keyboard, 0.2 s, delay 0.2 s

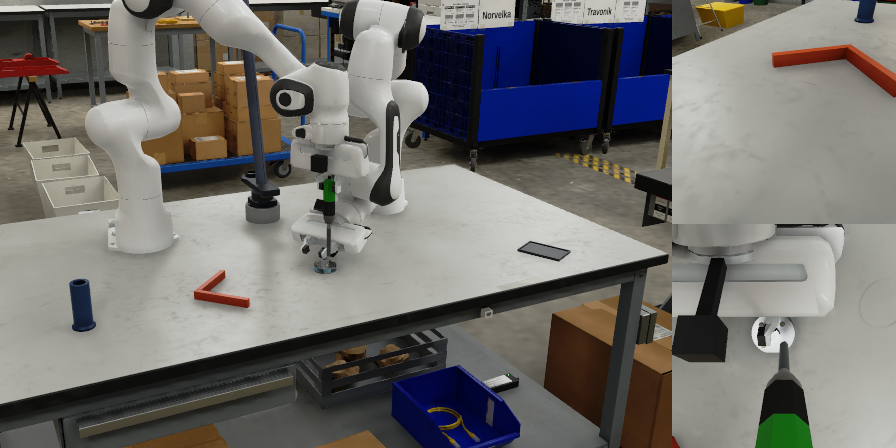R -11 530 1738, 0 100 0, 83 0 -56, 27. L -46 710 1776, -52 34 -79, -83 1 56, 40. Camera 749, 0 34 94, 100 -1 0

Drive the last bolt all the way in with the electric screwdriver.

R> x27
